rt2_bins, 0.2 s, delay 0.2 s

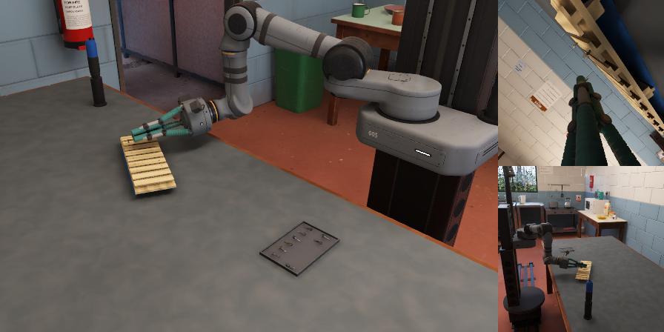R 521 -511 77, 94 -30 -14, -14 5 -99, 5. Base. Camera 1069 501 612, -60 -63 -49, -73 68 1

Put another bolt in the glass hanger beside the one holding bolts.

0 128 125 120 127 126 126 254 128 128 128
